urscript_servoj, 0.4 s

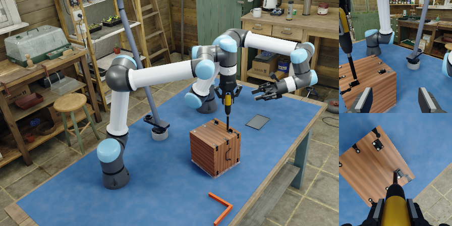R joints 35 15 67 82 90 84, 471 34 391, 0 0 -100, 75 66 0, 29. L joints -10 28 69 25 61 9, 516 242 332, -74 -61 -27, -64 77 1, 60. Camera 1166 -1089 1183, -59 60 -54, 75 65 -10
servoj([0.6147, 0.2568, 1.1681, 1.4298, 1.5723, 1.4625]) # right
rq_move(167) # right
servoj([-0.1670, 0.4918, 1.1975, 0.4357, 1.0639, 0.1617]) # left
rq_move(76) # left

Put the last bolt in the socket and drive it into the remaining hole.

servoj([0.6165, 0.2560, 1.1742, 1.4352, 1.5725, 1.4644]) # right
rq_move(197) # right
